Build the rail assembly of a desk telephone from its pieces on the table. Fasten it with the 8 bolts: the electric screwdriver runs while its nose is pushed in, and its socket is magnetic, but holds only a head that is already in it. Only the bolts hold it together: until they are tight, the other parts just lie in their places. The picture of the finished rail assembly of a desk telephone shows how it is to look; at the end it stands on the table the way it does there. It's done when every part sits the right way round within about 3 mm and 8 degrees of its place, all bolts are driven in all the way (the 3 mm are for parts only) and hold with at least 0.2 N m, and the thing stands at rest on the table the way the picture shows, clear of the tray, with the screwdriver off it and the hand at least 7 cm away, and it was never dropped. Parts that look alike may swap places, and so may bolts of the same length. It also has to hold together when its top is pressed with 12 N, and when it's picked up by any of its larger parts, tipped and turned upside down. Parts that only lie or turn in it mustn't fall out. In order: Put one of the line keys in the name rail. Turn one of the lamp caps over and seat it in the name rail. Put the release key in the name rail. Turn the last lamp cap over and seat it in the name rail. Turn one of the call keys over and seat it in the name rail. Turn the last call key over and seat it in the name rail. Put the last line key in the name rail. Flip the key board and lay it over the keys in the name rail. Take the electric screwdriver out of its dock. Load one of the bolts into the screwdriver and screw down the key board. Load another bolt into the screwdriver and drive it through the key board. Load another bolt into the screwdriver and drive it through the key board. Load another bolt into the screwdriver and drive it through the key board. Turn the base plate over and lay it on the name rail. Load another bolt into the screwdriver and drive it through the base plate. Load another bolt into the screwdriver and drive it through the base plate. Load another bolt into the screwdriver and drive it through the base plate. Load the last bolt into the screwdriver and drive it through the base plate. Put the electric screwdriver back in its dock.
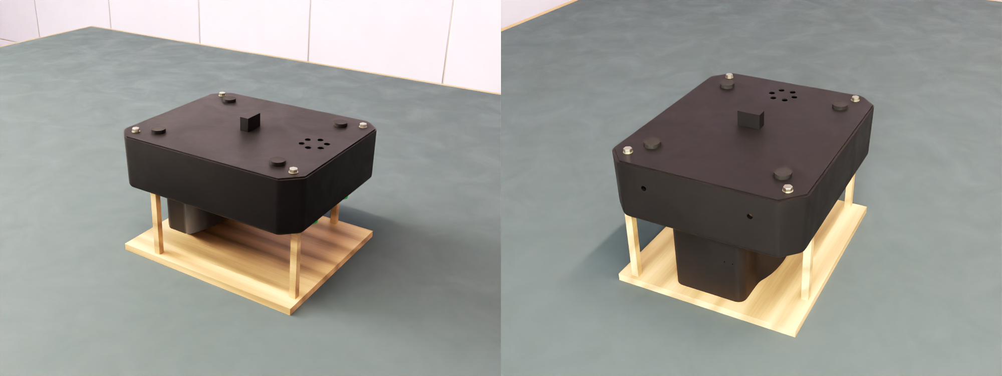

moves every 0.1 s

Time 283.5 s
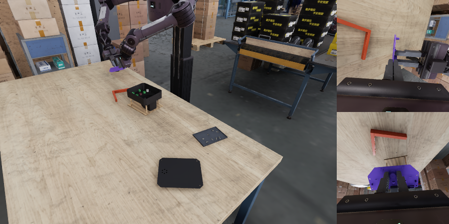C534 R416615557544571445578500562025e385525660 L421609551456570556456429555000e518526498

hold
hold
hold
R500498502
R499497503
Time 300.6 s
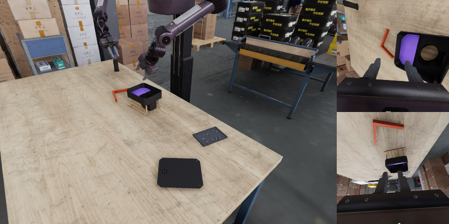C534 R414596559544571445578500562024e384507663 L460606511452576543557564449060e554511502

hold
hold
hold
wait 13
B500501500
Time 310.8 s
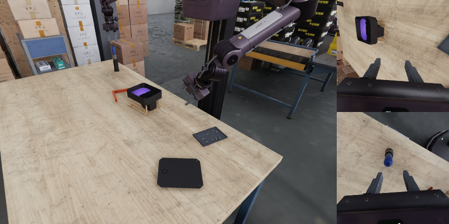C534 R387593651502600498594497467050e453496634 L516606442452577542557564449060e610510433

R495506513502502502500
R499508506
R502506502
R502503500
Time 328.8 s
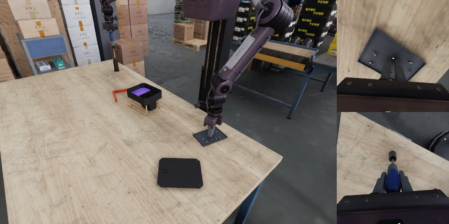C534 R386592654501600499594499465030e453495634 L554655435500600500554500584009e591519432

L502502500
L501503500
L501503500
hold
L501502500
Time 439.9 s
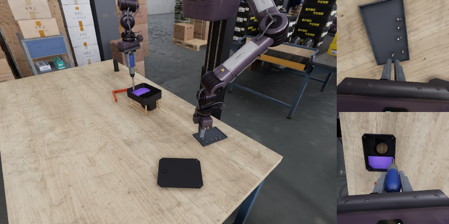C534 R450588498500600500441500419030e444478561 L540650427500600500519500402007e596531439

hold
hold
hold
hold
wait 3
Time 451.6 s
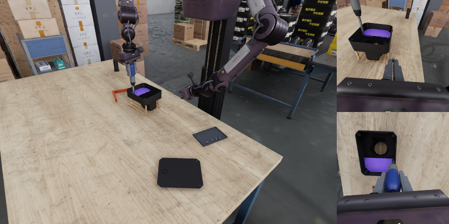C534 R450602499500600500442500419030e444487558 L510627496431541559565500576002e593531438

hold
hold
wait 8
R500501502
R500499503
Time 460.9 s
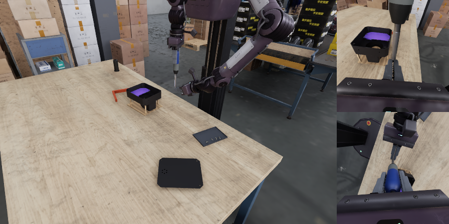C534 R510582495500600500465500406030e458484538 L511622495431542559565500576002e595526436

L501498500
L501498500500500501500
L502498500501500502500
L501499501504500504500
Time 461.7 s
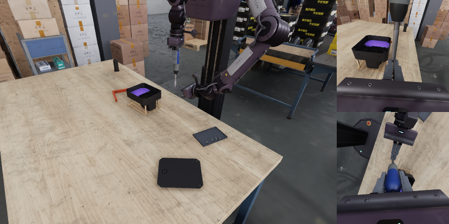C534 R510582495500600500465500406030e458484538 L511621495426524563565500576002e595533441

R500499502500509501500e501499499 L499499502501500502500
R500499502500514500500
R500499502500517500500 L500498501
R500499502500518500500e500499500 L500498501500500500500
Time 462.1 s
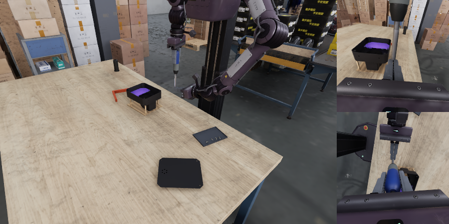C534 R510582495499600500447500415030e458485538 L510621495426522564565501576001e595534441

R500499502500518500500e502493498
R501499502500518500500 L501499501
R501500503500518500500e501500499
R500500503500518500500
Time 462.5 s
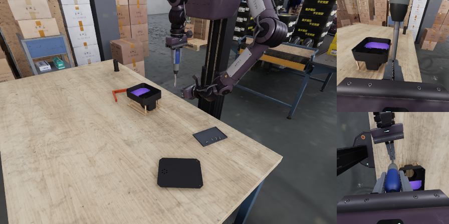C534 R510582495500600500426500433030e458484538 L511621496426522564565500576002e595534442

R500499502500517500500
R500499502501517500500
R500499502501518500500
R501499502500518500500e501500499
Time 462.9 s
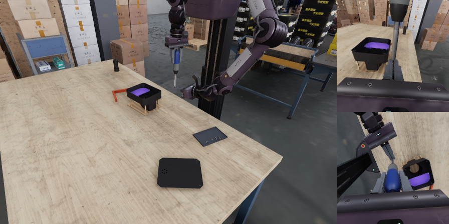C534 R510582495500600500410500456030e457486538 L510621495426522564565500576002e595534441

R501500502500518500500e503493498 L500499501e501502498
R501500502501516500500
R501499502501514500500
R501499502500507500500
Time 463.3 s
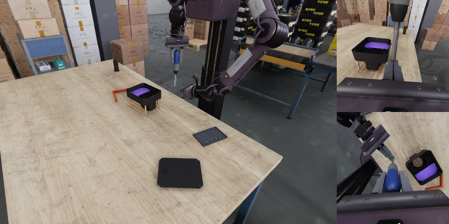C534 R510582495499600501402499480030e458485538 L510621495426522564565501576001e595534441

R500500503500497500500e501497499
R500499503500495500500
L500498502
R501500502501499500500
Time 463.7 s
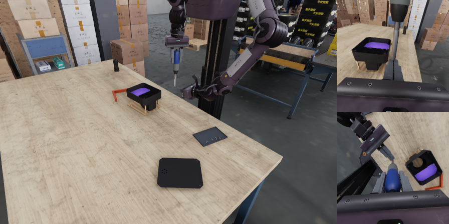C534 R510582496499600500403499477030e458484538 L510621496426522564565500576001e595534441

hold
hold
hold
hold
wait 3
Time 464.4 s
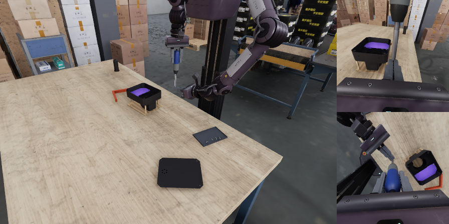C534 R510582496499600500403499476030e458484538 L510621496426522564565501576001e595534441

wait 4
L500499501500500500514
L500499501500500500508
hold
hold
hold
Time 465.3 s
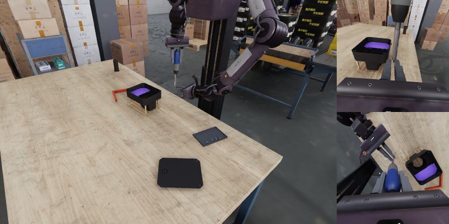C534 R510582496499600501403499476030e458484538 L510621495426522564565500576008e595534441

R500499501
hold
L502499500
L503500499
R499498502 L505501497
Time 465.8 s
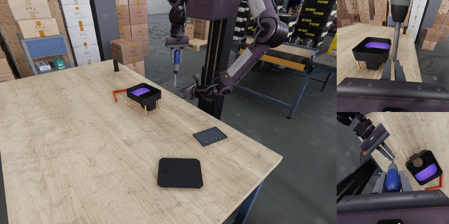C534 R510582496499600501403500476030e458484538 L511621495426522564565500576008e595534441

R498496503 L508503494
R492495508500499500500 L508503494
R484496514500498500500 L506503496
R474499520500497500500
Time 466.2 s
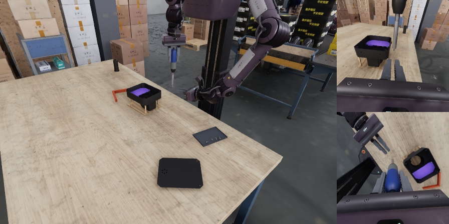C534 R505581499499600501403500474030e455483542 L514622492426522564565501576008e597533441

R465501525500496500500
R458503529500495500500e478493539 L500499502
R454505531500494500500
R455504531500495500500
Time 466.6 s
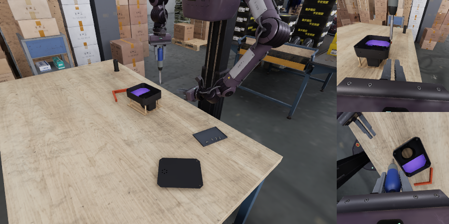C534 R486583512500600501406500467030e445481559 L514622492426522564565500576008e597534441

R458502531500495501500e486494544
R461503530500495501500
R464504528500496501500
R471506522501497500500
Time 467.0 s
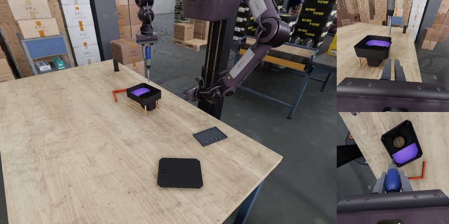C534 R469585524499600501408499460030e439479579 L514622492426522564565500576008e597534441

R481507515501497500500e498500516
R490506508
R497503502
R502501501
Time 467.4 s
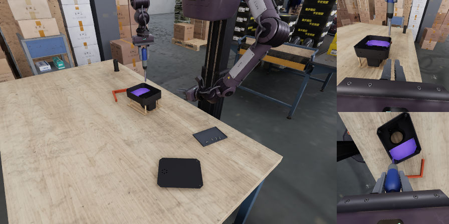C534 R465588526499600501409500458030e439480583 L514622492426522564565500576008e597534441

R502500501
hold
hold
hold
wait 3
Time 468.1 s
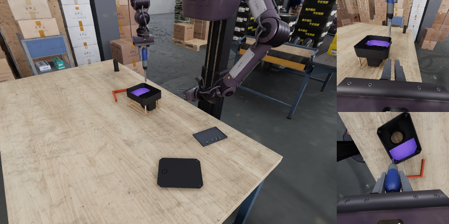C534 R465588527499600501409500458030e439480583 L514622492426522564565500576008e597534441

hold
hold
hold
hold
hold
hold
R501498501499500500500
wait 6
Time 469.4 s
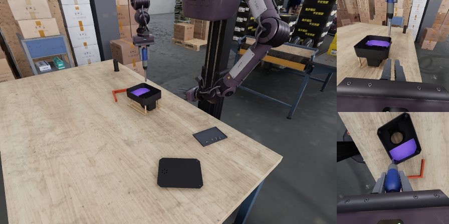C534 R465588527499600501409500458030e439480584 L514622492426522564565500576008e597534441

hold
hold
hold
hold
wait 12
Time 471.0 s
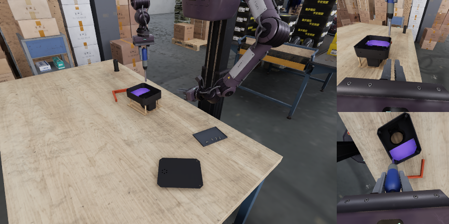C534 R465588527499600501409500458030e439480584 L514622492426522564565500576008e597534441

R500500501
R500502501
R501506501
R501511501
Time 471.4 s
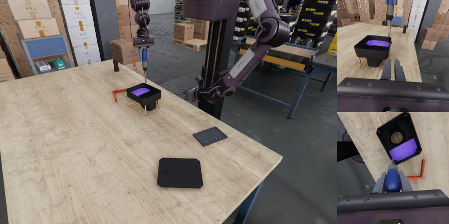C534 R465591526499600501409499458030e439481583 L514622492426522564565500576008e597534441

R501514501
R501515501e499515497
R501512502
R500507502e500511500
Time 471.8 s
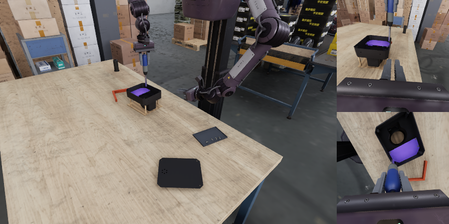C534 R465597527499600501409500458030e438486582 L514622492426522564565500576008e597533441

R500503501
hold
hold
hold
hold
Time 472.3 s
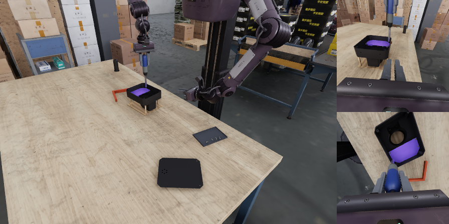C534 R465598527499600501409500458030e438488583 L514622492426522564565500576008e597534440

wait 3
R501500501
R501501501
R501501502
R501501502
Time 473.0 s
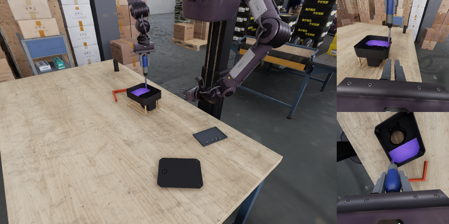C534 R465598527499600501409499458030e438489582 L514622492426522564565500576008e597534440

R501501501
R501501501
R501501501
hold
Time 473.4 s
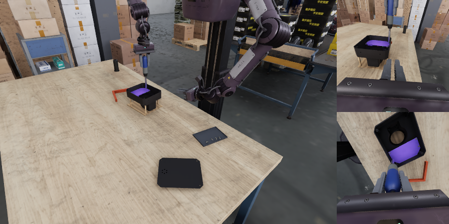C534 R465599527499600500409499458030e438489582 L514622492426522564565500576008e597534440

hold
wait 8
R501500501
R501502501
R501503501
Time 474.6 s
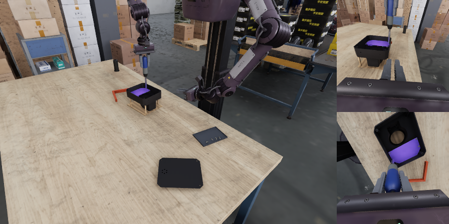C534 R465600527499600501409499458030e438489582 L514622492426522564565500576008e597534440

R501504501
R501505501
R501505501500500499500
R501505502
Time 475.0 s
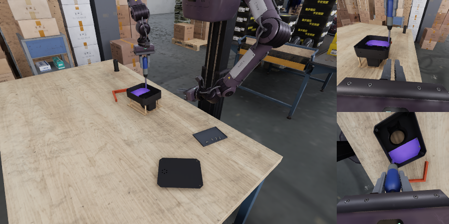C534 R465601526499600501409499458030e438490581 L514622492426522564565500576008e597534440

R501505502
R501505502
R501506502
hold
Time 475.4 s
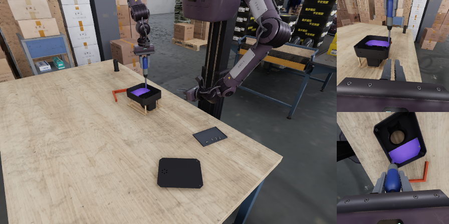C534 R465601526499600501409499458030e438490581 L514622492426522564565500576008e597534440

R501507502
hold
hold
hold
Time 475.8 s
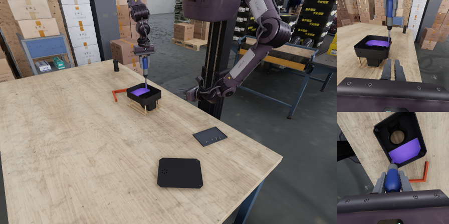C534 R465601526499600501409499458030e438490581 L514622492426522564565500576008e597534440

hold
hold
hold
hold
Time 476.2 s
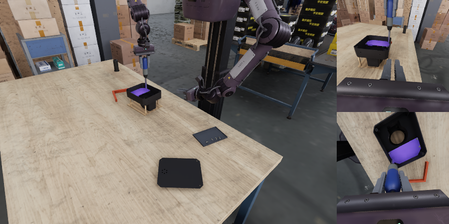C534 R465601526499600501409499458030e438490581 L514622492426522564565500576008e597534440

hold
hold
hold
hold
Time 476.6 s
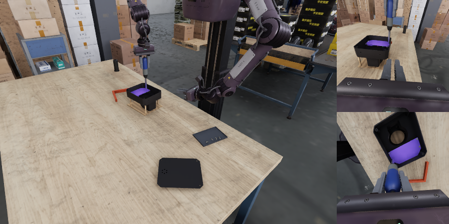C534 R465601526499600501409499458030e438491581 L514622492426522564565500576008e597534440

hold
hold
hold
hold
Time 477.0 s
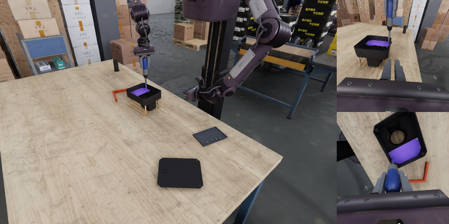C534 R465602526499600501409499458030e438491581 L514622492426522564565500576008e597534440

hold
hold
hold
hold
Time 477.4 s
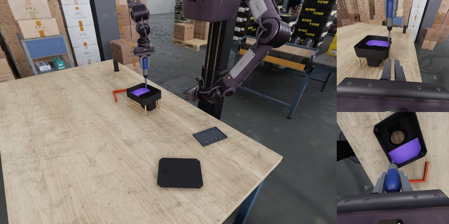C534 R465602526499600501409499458030e438491581 L514622492426522564565500576008e597534440

hold
hold
hold
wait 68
R501503502 L501500500500500500540
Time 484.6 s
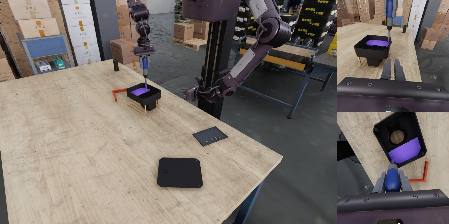C534 R465602526499600501409499458030e438491581 L514622492426522564565500576008e597534440

R501501502 L501499495502498499540
R501499501 L502497488504497497540
R502499499502500500500 L504495477506494494540
R502499495505500501500 L506494466509491490540
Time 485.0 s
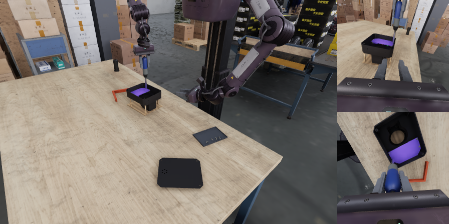C534 R465601526499600503409500458030e438490580 L515621484423523560559490580035e600532440

R502500491509500501500 L509491456513489488540
R502500488511500501500 L510489450515487488540
R503501487511500502500 L511489448516486488540
R503501487511500503500 L511488449517486488500
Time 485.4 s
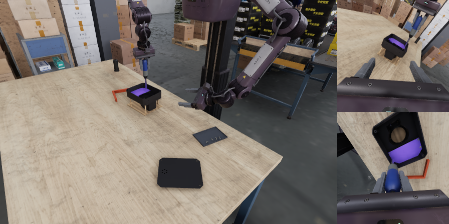C534 R466601519497598521409506459030e442491564 L520616462417525550538460584092e609526439

R503501488510500502500e518504458 L511488450517485488500
R503501489510500502500e520500461 L510489450517485489500e511492501
R502502490509500502500e521500464 L509490448517485490500
R502501491507500502500 L509490448518486491500e508498500
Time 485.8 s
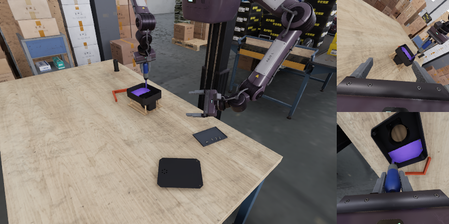C534 R467603514494593536409510460030e451493546 L524612438411528537511434575096e615522439

R501498494 L509487448517486492500
R500496499 L509488451517486493500
R500492504496500500500 L509489453518485493500
R499485508493500499500 L510488450518485494500
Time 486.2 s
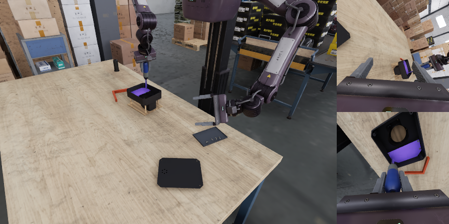C534 R467600513494594534409508460030e452491544 L528607415408529525488416554096e618520440

R498479513490500498500 L511488449518485495500
R497474516488500498500 L510488448519484495500
R494472516491500499500 L509489447519484495500
R491473517496500499500 L509491450518485496500
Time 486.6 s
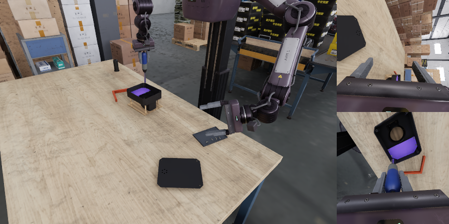C534 R465589520496598520409504459030e443482562 L533602391405531511473406522096e617522440

R485475522498500499500 L508492456516487498500
R478477529497500499500e493483543 L506493465513489499500
R475480534496500499500 L504494479508493499500
R476482536496500499500 L502495491503496499500
